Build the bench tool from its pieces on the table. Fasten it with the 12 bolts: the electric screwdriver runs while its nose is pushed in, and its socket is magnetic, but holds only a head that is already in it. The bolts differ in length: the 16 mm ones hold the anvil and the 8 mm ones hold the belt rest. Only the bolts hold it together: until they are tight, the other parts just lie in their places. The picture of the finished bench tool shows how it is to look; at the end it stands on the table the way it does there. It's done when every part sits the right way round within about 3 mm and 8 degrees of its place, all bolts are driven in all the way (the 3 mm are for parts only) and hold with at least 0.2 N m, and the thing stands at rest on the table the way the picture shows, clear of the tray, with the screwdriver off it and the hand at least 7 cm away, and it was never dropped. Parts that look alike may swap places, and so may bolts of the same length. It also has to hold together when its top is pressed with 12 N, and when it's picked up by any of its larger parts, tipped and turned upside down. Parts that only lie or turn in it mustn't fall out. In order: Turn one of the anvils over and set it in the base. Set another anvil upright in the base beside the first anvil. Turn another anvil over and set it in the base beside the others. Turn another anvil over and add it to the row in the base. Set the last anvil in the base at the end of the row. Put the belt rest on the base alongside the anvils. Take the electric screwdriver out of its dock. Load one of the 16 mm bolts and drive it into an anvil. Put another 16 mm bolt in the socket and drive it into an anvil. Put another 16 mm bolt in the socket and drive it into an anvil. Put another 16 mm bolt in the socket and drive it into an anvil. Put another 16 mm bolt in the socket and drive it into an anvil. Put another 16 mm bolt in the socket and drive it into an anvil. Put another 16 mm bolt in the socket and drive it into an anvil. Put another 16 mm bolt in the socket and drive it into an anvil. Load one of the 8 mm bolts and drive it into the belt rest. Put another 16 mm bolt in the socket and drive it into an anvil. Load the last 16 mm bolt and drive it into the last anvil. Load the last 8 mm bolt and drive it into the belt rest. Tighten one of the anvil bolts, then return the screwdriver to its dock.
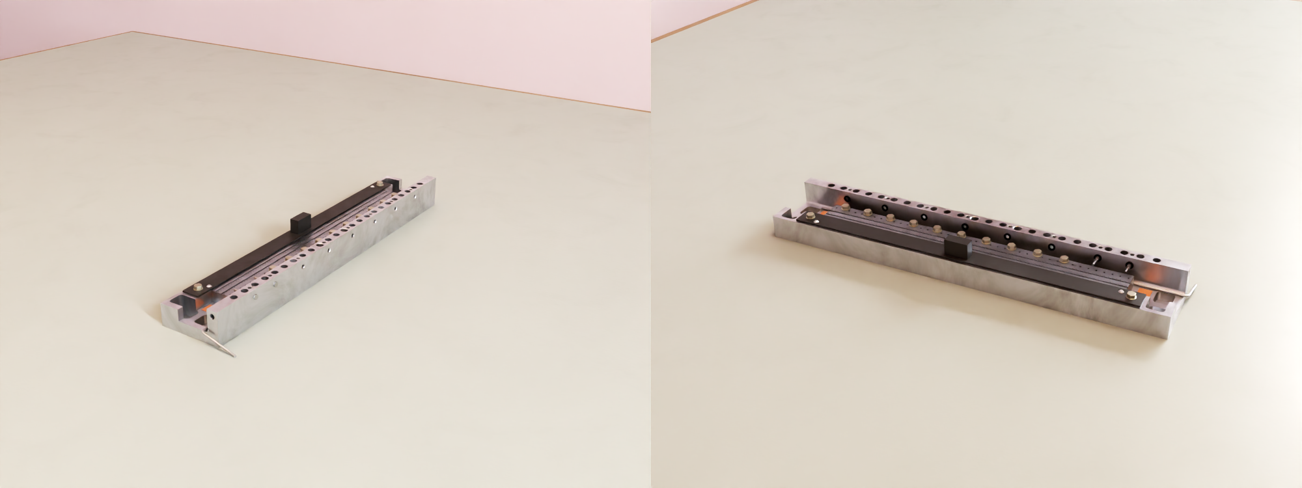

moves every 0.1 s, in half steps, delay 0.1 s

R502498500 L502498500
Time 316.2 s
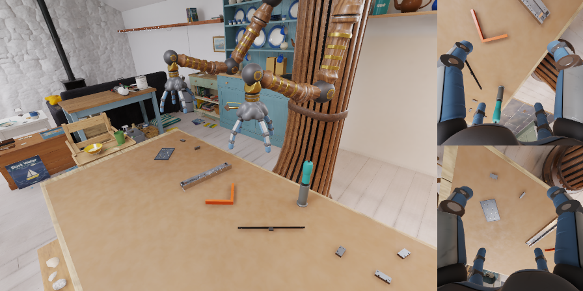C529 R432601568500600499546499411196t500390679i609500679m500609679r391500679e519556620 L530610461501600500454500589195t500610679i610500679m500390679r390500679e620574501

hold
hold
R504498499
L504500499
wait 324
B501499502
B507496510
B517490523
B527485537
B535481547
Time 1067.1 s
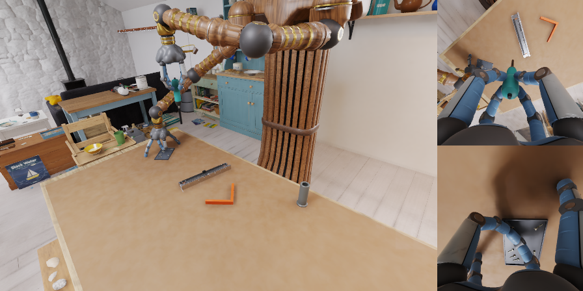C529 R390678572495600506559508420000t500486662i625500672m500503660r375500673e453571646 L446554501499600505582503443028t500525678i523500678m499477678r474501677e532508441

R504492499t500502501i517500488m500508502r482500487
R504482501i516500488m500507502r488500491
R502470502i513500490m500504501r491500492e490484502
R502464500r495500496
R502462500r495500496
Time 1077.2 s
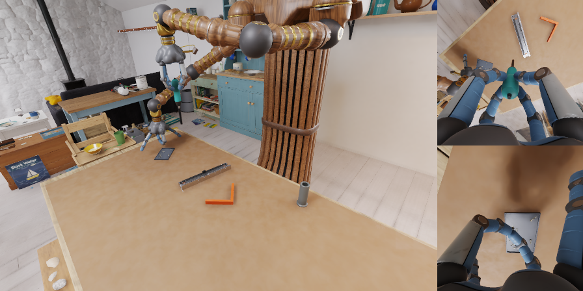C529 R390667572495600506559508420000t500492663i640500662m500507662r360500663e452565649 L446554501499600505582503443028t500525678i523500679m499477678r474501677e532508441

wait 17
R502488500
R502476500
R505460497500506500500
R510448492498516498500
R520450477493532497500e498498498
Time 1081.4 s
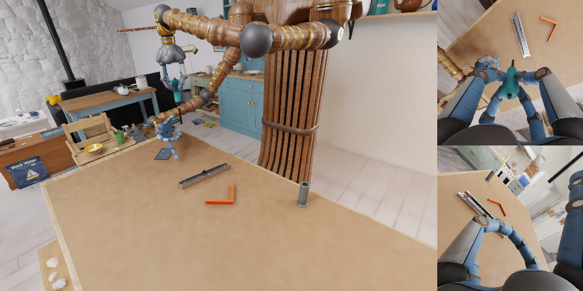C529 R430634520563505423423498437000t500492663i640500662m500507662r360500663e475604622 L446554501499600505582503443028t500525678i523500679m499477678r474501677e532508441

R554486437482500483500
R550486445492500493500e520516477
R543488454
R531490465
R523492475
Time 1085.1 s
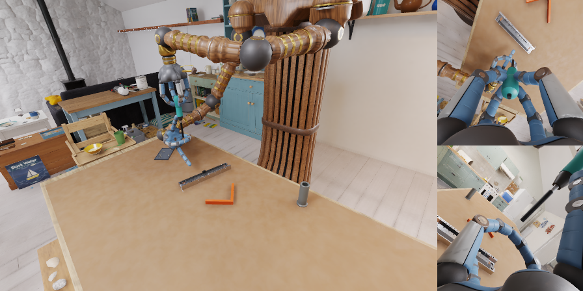C529 R445629501562482423422500437000t500492663i640500662m500507662r360500663e485611612 L446573500502600505547503412028t500525678i523500678m499476678r474501677e532519442

Le497498503
hold
hold
hold
hold
L504496499
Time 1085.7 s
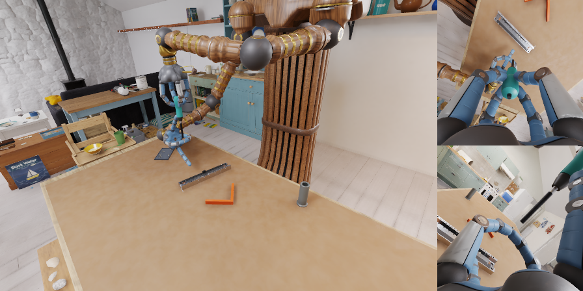C529 R445629501562482423422500437000t500492663i640500662m500507662r360500663e485612612 L446574500501600504546503411028t500525678i523500678m499476678r474501677e532518441

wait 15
Lt501469480
Lt501469480
Lt501469480
Lt501469480
Lt501469480
Lt501469480
Lt501469480
Lt501469480
Lt501469480
Lt501469480
Lt501469480
Lt501469480
R503494497 Lt501469480
R504492491498500502500 Lt501469480
R503490487 Lt501469480
R501488487498500502500 Lt501469480
R502488489498500502500 Lt501469480
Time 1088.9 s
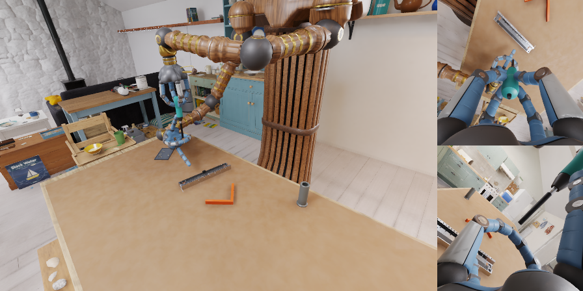C529 R445628499562482424422499437000t500492663i640500662m500507662r360500663e484611611 L446574500501600504546503411028t500525678i523500678m499476678r474501677e532518441

R503490493 Lt501469480
R503490497 Lt501469480
R504488499 Lt501469480
R504488499 Lt501469480
R502490502 Lt501469480m500543468
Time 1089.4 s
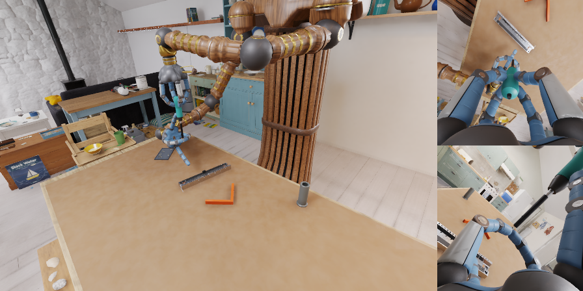C529 R445626498562483424422498437000t500492663i640500662m500507662r360500663e483611611 L446574500501600504546503411028t500525678i523500678m499476678r474501677e532518441

R502492502 Lt501469480
R502492502 Lt501469480
R502490502 Lt501469480
R502492502500500502500 Lt501469480
R504494499m500499500 Lt501469480
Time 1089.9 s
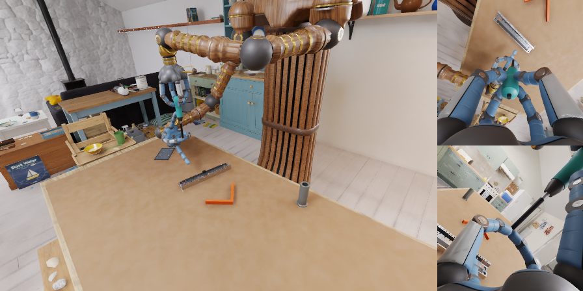C529 R445624498562483424422498437000t500492663i640500662m500508662r360500663e484611611 L446574500501600504546503411028t500525678i523500678m499476678r474501677e532518441

R504496499 Lt501469480
Lt501469480
L504498501502500500500t501469480
Lt501469480
Lt501469480
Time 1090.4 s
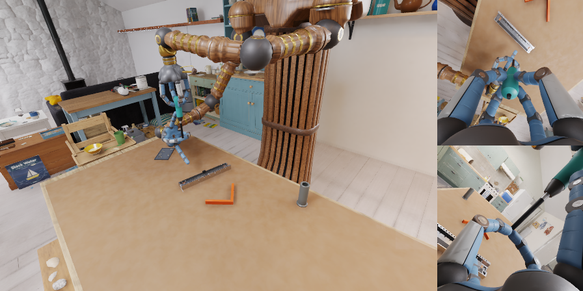C529 R445624498562483424422497437000t500492663i640500662m500508663r360500663e484611611 L446574500502600504546503411028t500525678i523500679m499476678r474501677e532518441

Rm500499499 L504496499t501469480
R504498501 Lt501469480
R504504501 Lt501469480
R504508499 Lt501469480
R504508499 Lt501469480
R504506499 Lt501469480
Lt501469480r543499467
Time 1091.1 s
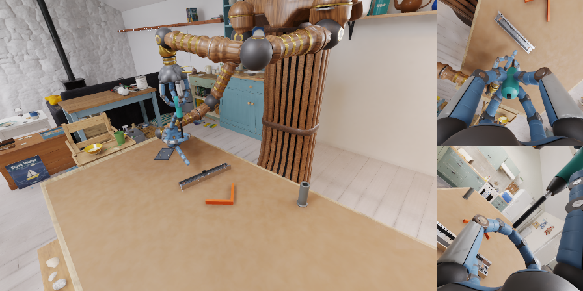C529 R445625498562483424422497437000t500492663i640500662m500508662r360500663e483611611 L446574500502600504546503411028t500525678i523500679m499476678r474501677e532518441

Lt501469480
Lt501469480
Lt501469480
Lt501469480
Lt501469480
Lt501469480i461500472
Lt501469480
Lt501469480
Lt501469480
Lt501469480
Lt501469480
Lt501469480
Lt501469480
Lt501469480
Lt501469480
Lt501469480
Lt501469480
Lt501469480
Lt501469480
Lt501469480
Lt501469480
Lt501469480
Lt501469480
Lt501469480
Lt501469480
Lt501469480
Lt501469480
Lt501469480
Lt501469480
Lt501469480
Lt501469480r543499468
Lt501469480
Rt500499500m500501500 Lt501469480
Lt501469480
Rt500498500m500502500 Lt501469480
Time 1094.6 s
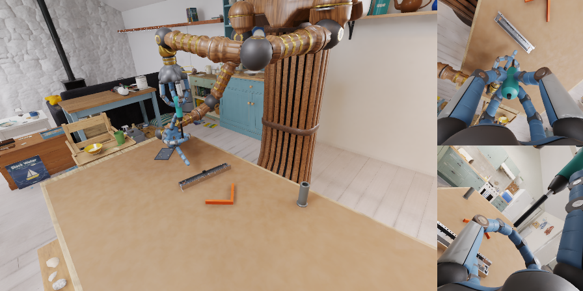C529 R445626498562483424422497437000t500492663i640500662m500508662r360500663e483611611 L446574500502600504546503411028t500525678i523500679m499476678r474501677e532518441

R502498502t500497500m500503500 Lt501469480
Lt501469480
Lt501469480
Lt501469480
R501500504i502500498r497500498 Lt501469480
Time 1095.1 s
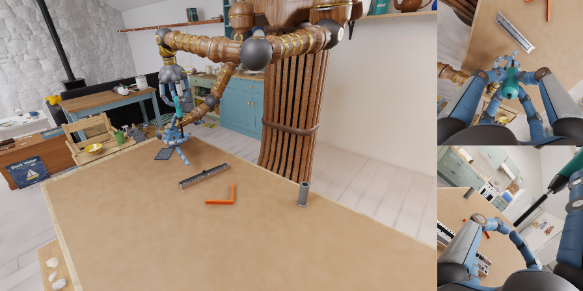C529 R445626498562483424422497437003t500488663i640500662m500511662r360500663e483611611 L446574500502600505546503411028t500525678i523500678m499477678r474501677e532518441

R498502509i504500497m500501500r496500497 Lt501469480
R495504513i504500496r496500496e484490501 Lt501469480
R493504516i503500497 Lt501469480
R485502524i502500498r496500496 Lt501469480
R476502534r497500497 Lt501469480
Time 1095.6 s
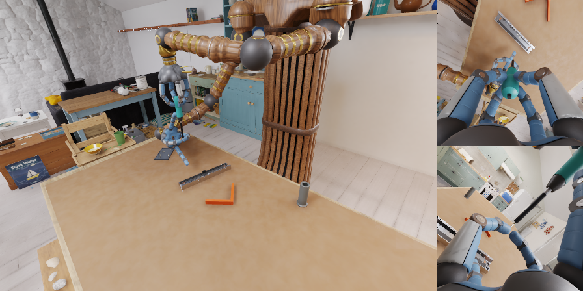C529 R442627501562483424422497437004t500488663i644500659m500512662r359500662e482610612 L446574500502600505546503411028t500525678i523500678m499477678r474501677e532518441

R482508541510498492500r497500497 L512506498500496500500t501469480
R497516544526496478500r497500497e493490524 L523522493500488500500t501469480
R516524537538494469500r497500497 L536538486500480500500t501469480
R532528528545492464500r497500497 L545548482502474500500t501469480
R541530518547494461500r497500497e520506526 L553560479502470498500t501469480
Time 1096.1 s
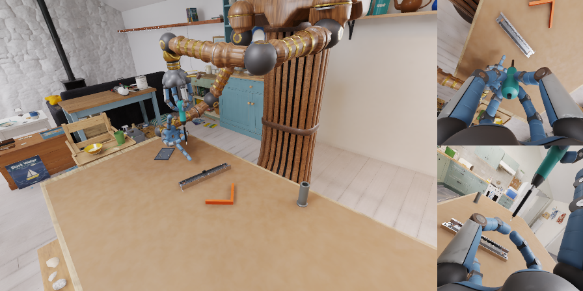C529 R441632511562489422426525437004t500488663i646500657m500512662r361500664e482609617 L451580498501600505556503417028t500525678i523500678m499477678r474501677e535522438

R538528516544496464500 L558566473502466498500t501469480e545546462
R530524516537496472500 L560568475502466498500t501469480
R525518513530496477500r494500495 L559570477502466500500t501469480
R521514510523498481500 L551566479502474500500t501469480m501543467e546548474
R516508509516498486500 L543562481502484498500t501469480
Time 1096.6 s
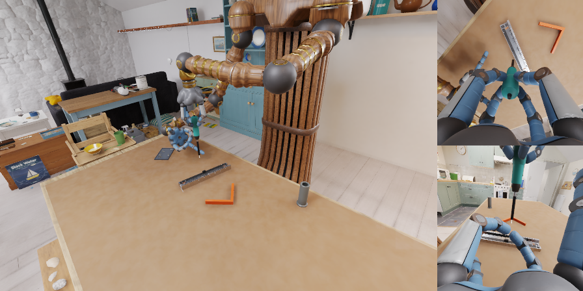C529 R449640515563498422441565452004t500488663i646500657m500512662r362500665e489611624 L466600492500600507579504439028t500525678i523500678m499477678r474501677e548536427

R509502506511498494500r495500496 L534554485500492498500t501469480
R505500503r495500496 L527548490t501469480
R504498501500500500500r495500496 L519538494t501469480e515520495
R504498499r496500496 L514532497t501469480
L507528496t501469480
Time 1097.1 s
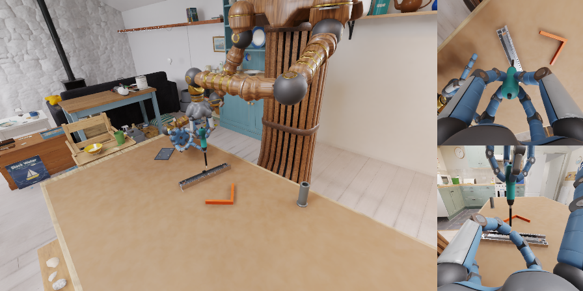C529 R450641516563500422445571456004t500488663i646500657m500512662r356500660e491611625 L472614489501600507582503443028t500525678i523500678m500477678r474501677e557545424

L504526499t501469480
L504522501t501469480
L504516501t501469480i461499472
L504506499t501469480m500543467
Lt501469480
